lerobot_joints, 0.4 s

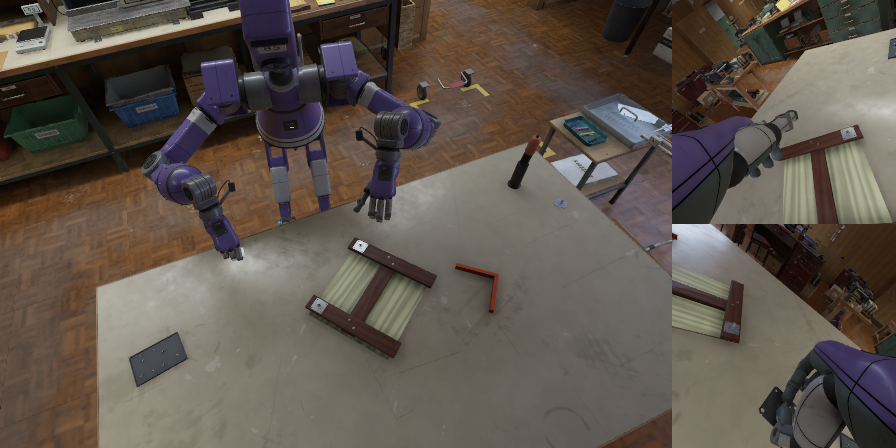R joints 79 51 -39 109 57 -79 22, 556 -210 172, -1 -1 -100, 94 34 -1, 0, tips 18 37 106, 19 58 108, 7 45 63, -11 43 56. L joints 97 47 -38 105 65 -94 22, 562 209 293, 0 1 -100, -94 34 1, 0, tips 65 -96 80, 23 -81 105, 5 -84 111, -13 -79 106. Torso joints 383. Base. Camera 1233 29 1119, -61 5 -79, 16 99 -5
{"right_j1.pos": 79.3, "right_j2.pos": 51.0, "right_j3.pos": -39.2, "right_j4.pos": 109.4, "right_j5.pos": 57.3, "right_j6.pos": -78.9, "right_j7.pos": 21.8, "right_grip.pos": 0, "right_thumb_x.pos": 18.1, "right_thumb_y.pos": 36.8, "right_thumb_z.pos": 105.9, "right_index_x.pos": 18.7, "right_index_y.pos": 57.6, "right_index_z.pos": 107.6, "right_middle_x.pos": 6.7, "right_middle_y.pos": 45.0, "right_middle_z.pos": 62.6, "right_ring_x.pos": -10.7, "right_ring_y.pos": 43.0, "right_ring_z.pos": 55.6, "left_j1.pos": 97.1, "left_j2.pos": 47.3, "left_j3.pos": -37.7, "left_j4.pos": 104.8, "left_j5.pos": 65.5, "left_j6.pos": -93.9, "left_j7.pos": 22.0, "left_grip.pos": 0, "left_thumb_x.pos": 64.8, "left_thumb_y.pos": -95.8, "left_thumb_z.pos": 80.1, "left_index_x.pos": 22.8, "left_index_y.pos": -80.5, "left_index_z.pos": 105.1, "left_middle_x.pos": 4.8, "left_middle_y.pos": -84.2, "left_middle_z.pos": 111.3, "left_ring_x.pos": -13.1, "left_ring_y.pos": -78.6, "left_ring_z.pos": 105.9, "t1.pos": 382.8, "forward.pos": 0.0, "left.pos": 0.0, "turn_left.pos": 0.0}

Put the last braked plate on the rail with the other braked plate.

{"right_j1.pos": 79.4, "right_j2.pos": 50.9, "right_j3.pos": -39.3, "right_j4.pos": 109.5, "right_j5.pos": 57.2, "right_j6.pos": -79.1, "right_j7.pos": 21.9, "right_grip.pos": 1, "right_thumb_x.pos": 18.6, "right_thumb_y.pos": 40.4, "right_thumb_z.pos": 104.4, "right_index_x.pos": 19.0, "right_index_y.pos": 54.0, "right_index_z.pos": 105.8, "right_middle_x.pos": 6.7, "right_middle_y.pos": 45.0, "right_middle_z.pos": 62.5, "right_ring_x.pos": -10.8, "right_ring_y.pos": 43.0, "right_ring_z.pos": 55.6, "left_j1.pos": 97.0, "left_j2.pos": 47.4, "left_j3.pos": -37.6, "left_j4.pos": 104.8, "left_j5.pos": 65.6, "left_j6.pos": -93.8, "left_j7.pos": 21.9, "left_grip.pos": 0, "left_thumb_x.pos": 64.9, "left_thumb_y.pos": -95.9, "left_thumb_z.pos": 80.0, "left_index_x.pos": 23.1, "left_index_y.pos": -79.9, "left_index_z.pos": 104.5, "left_middle_x.pos": 4.9, "left_middle_y.pos": -84.1, "left_middle_z.pos": 111.5, "left_ring_x.pos": -13.6, "left_ring_y.pos": -78.6, "left_ring_z.pos": 105.5, "t1.pos": 382.8, "forward.pos": -0.4, "left.pos": 55.3, "turn_left.pos": 2.2}
